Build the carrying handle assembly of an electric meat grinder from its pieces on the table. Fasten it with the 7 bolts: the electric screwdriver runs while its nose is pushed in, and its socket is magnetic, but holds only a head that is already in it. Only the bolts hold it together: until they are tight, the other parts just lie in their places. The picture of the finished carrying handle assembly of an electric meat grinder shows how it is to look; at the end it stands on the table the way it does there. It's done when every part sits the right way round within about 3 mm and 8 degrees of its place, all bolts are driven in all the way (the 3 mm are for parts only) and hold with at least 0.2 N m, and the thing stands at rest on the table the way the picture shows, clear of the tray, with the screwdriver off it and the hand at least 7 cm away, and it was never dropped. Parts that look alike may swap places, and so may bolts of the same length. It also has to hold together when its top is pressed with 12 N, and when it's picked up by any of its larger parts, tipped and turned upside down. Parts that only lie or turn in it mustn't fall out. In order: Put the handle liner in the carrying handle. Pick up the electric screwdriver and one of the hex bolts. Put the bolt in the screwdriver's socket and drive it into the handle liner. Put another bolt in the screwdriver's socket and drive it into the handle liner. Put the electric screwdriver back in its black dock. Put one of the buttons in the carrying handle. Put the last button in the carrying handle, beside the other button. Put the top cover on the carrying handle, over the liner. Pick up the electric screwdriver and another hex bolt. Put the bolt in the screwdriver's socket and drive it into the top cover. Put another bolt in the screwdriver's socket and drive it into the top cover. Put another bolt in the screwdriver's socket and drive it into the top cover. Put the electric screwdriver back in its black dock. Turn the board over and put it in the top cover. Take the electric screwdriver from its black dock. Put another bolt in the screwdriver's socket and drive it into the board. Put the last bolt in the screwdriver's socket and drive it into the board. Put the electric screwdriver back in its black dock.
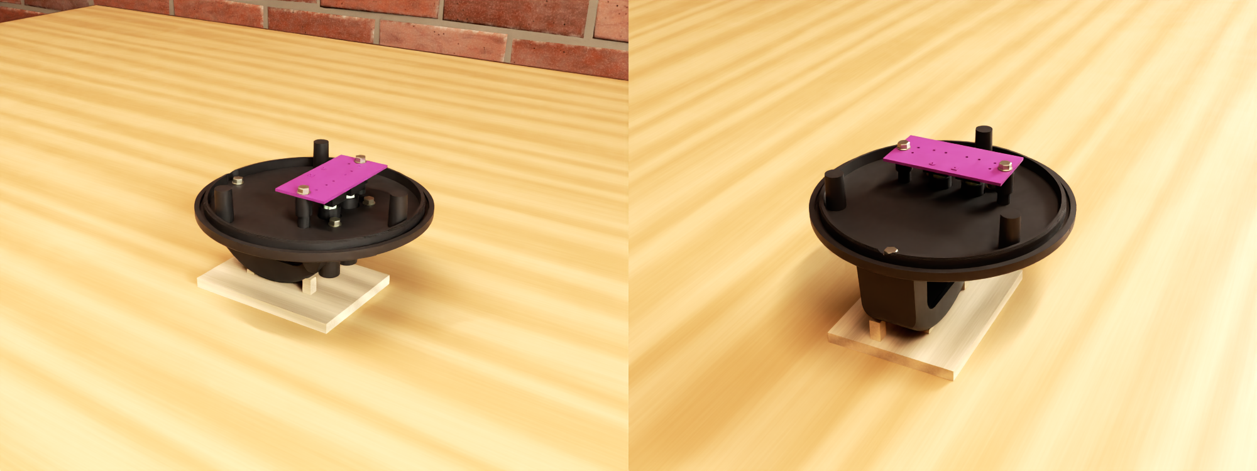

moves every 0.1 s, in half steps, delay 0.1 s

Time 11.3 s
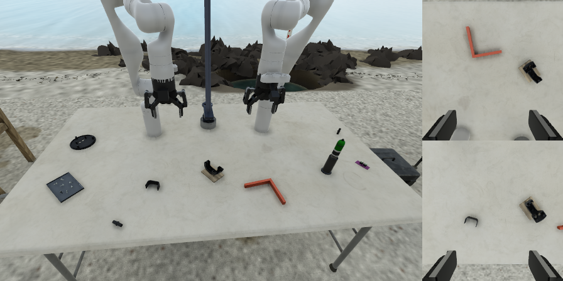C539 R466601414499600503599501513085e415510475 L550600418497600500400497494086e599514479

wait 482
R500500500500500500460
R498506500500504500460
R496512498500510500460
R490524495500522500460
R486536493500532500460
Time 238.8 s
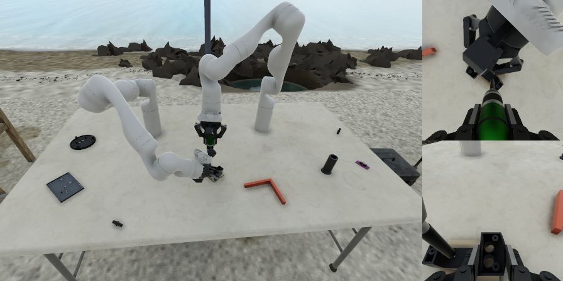C539 R513670408557560555571497430032e411574402 L503639422497600500401497511031e567527455

hold
hold
hold
hold
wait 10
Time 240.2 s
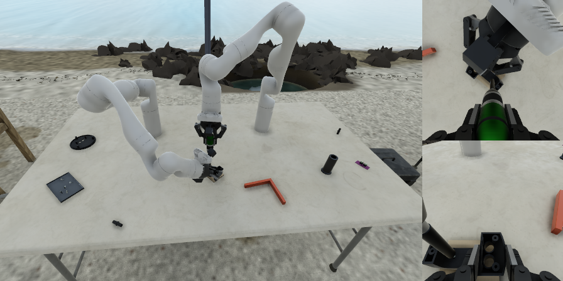C539 R513670408557560555571497430032e411574402 L503639422497600500401497511031e567527455

hold
hold
hold
hold
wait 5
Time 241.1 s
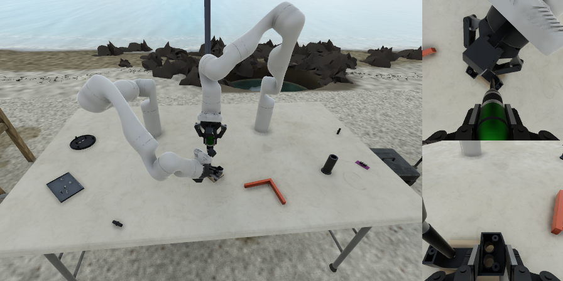C539 R513670408557560555571497430032e411574402 L503639422497600500401497511031e567527455

hold
hold
hold
hold
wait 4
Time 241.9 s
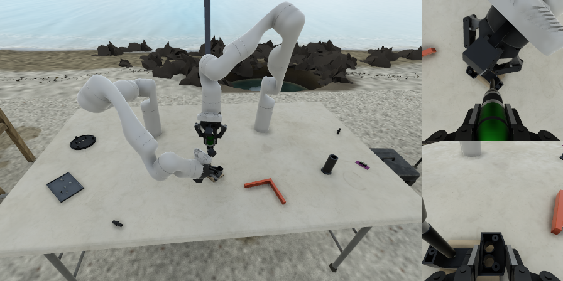C539 R513670408557560555571497430032e411574402 L503639422497600500401497511031e567527455

hold
hold
hold
hold
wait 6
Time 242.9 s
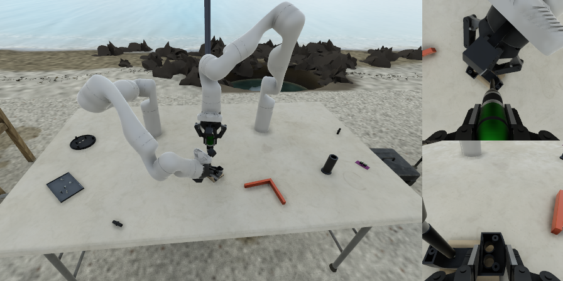C539 R513670408557560555571497430032e411574402 L503639422497600500401497511031e567527455

hold
hold
hold
hold
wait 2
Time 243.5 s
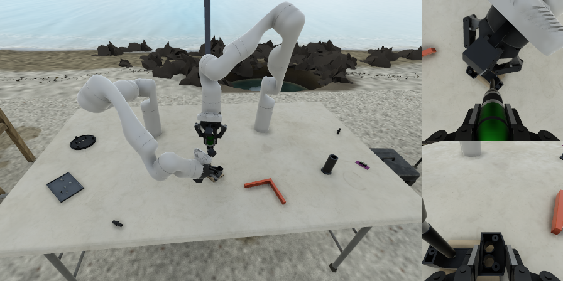C539 R513670408557560555571498430032e411574402 L503639422497600500401497511031e567527455

hold
hold
hold
hold
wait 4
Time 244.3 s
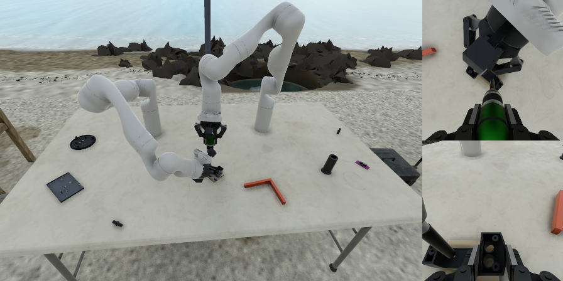C539 R513670408557560555571498430032e411574402 L503639422497600500401497511031e567527455

hold
hold
hold
hold
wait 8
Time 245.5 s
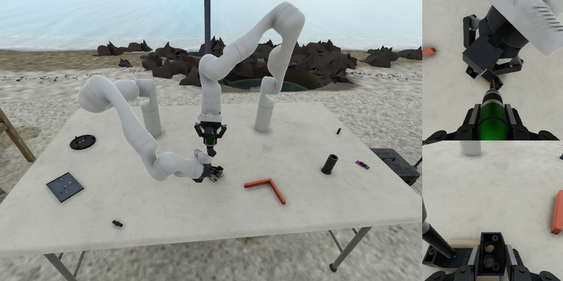C539 R513670408557560555571498430032e411574402 L503639422497600500401497511031e567527455

hold
hold
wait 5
L498500500
hold
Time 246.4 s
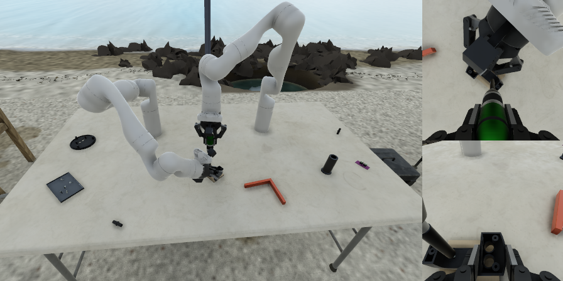C539 R513670408557560555571498430032e411574402 L502640422497600500401497511031e567527455

L498504502
L500504502
L500506502
L500504500
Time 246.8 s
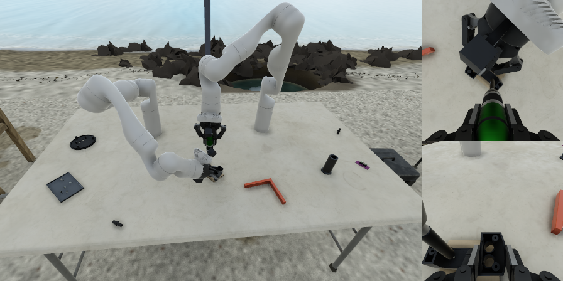C539 R513670408557560555571498430032e411574402 L502641422497600500401497511031e567527454

L500504500
L500502500
hold
L500500500
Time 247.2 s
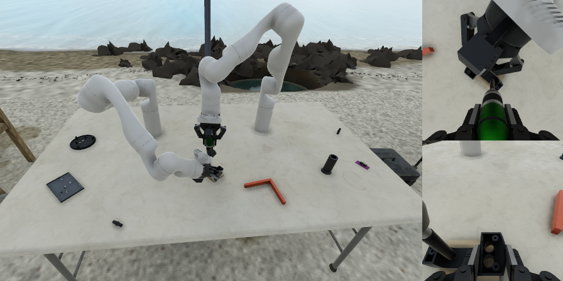C539 R513670408557560556571498430032e411574402 L502641422497600500401497511031e567528454

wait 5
L500500500
L500506500
L500512500
L500514500
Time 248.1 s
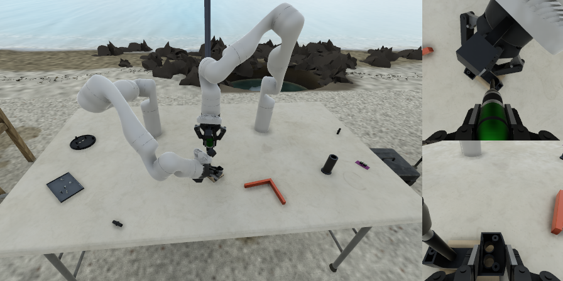C539 R513670408557560555571497430032e411574402 L502643422497600500401497511031e567528454

L500516500
hold
L500508500
hold
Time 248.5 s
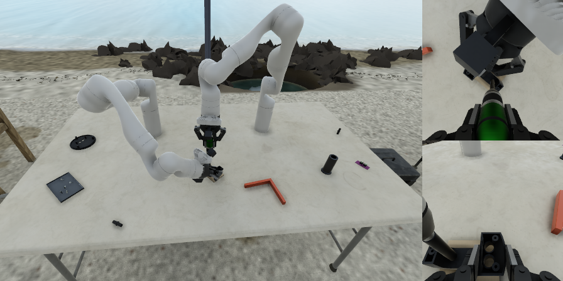C539 R513670408557560555571497430032e411574402 L502643422497600500401497511031e566528453

L500510500
hold
L500508500
hold
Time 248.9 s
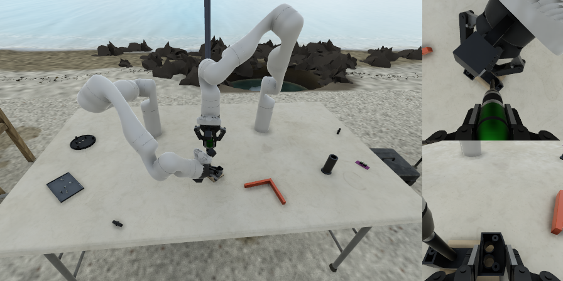C539 R513670408557560556571497430032e411574402 L502643422497600500401497511031e566528453

hold
hold
hold
hold
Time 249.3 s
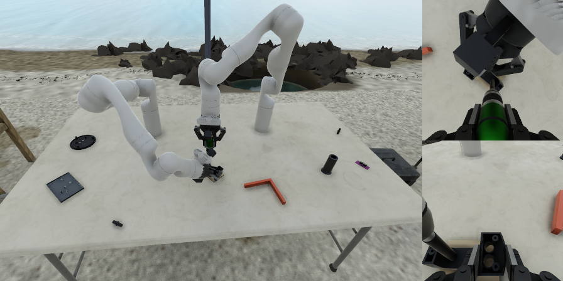C539 R513670408557560556571497430032e411574402 L502643422497600500401497511031e566528453

hold
hold
L500510500
hold
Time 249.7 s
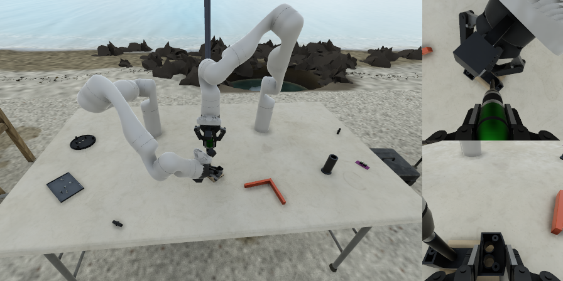C539 R513670408557560556571497430032e411574402 L502643422497600500401497511031e566528453

L502508500
hold
L500508500
hold
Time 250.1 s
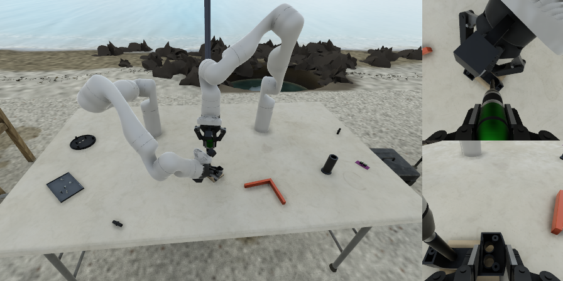C539 R513670408557560556571498430032e411574402 L502644422497600500401497511031e566528453

L500510500
hold
hold
L500510500
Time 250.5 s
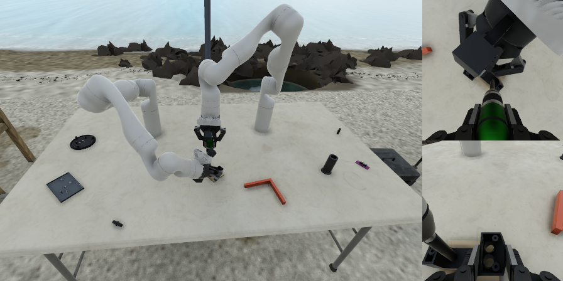C539 R513670408557560556571497430032e411574402 L502644422497600500401497511031e566529453

hold
L500510500
L500510500
hold
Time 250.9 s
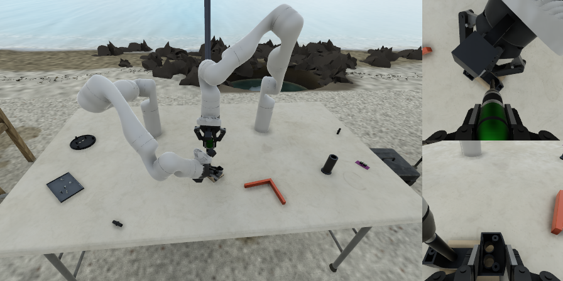C539 R513670408557560556571497430032e411574402 L502644422497600500401497511031e566529453

L502510500
hold
L500510500
L500510500
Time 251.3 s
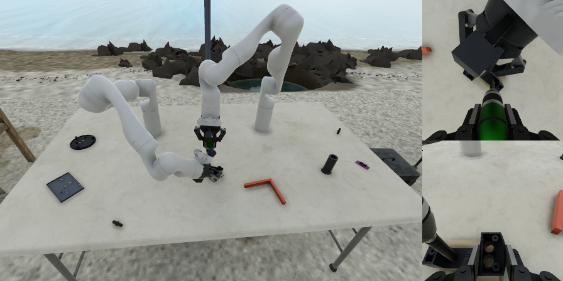C539 R513670408557560556571497430032e411574402 L502644422497600500401497511031e566529453

hold
hold
hold
hold
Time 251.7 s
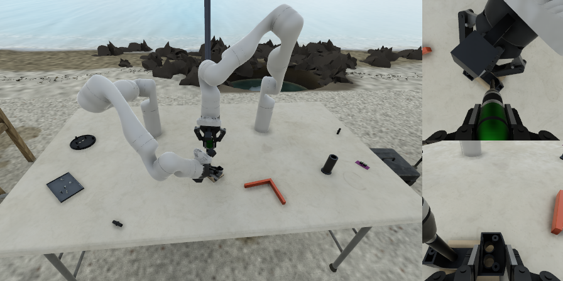C539 R513670408557560556571498430032e411574401 L502644422497600500401497511031e566529453

hold
hold
hold
hold
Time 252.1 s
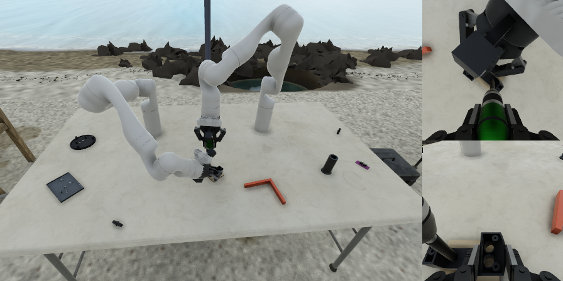C539 R513670408557560555571498429032e411574402 L502644422497600500401497511031e566529453

hold
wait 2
Le515514479
hold
hold
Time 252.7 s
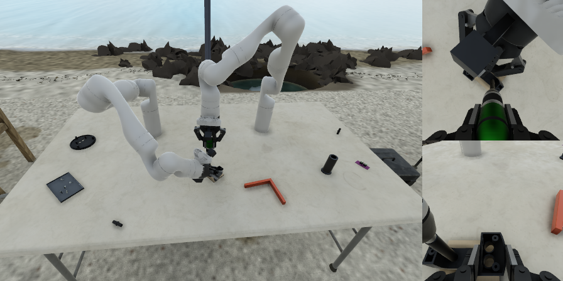C539 R513670408557560555571498429032e411574402 L502644422497600500401497511031e567530451

hold
hold
hold
hold
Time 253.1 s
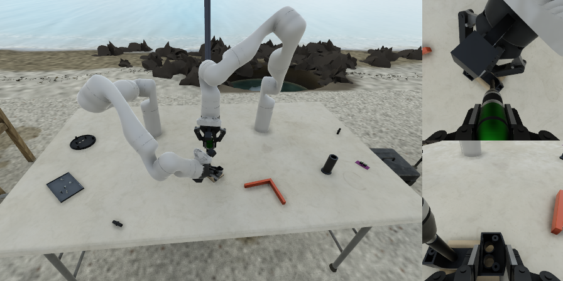C539 R513670408557560556571498430032e411574402 L502644422497600500401497511031e568530450

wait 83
L502504500
L502500500
L502486500
L502472500
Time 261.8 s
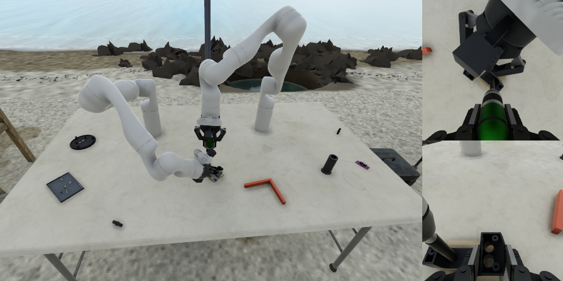C539 R513670408557560556571498430032e411574401 L502644422497600500401497511031e568530451

L506450500
L514440499500496500500
L534444500500490498500
R500504500498500500515 L554454499500486498500
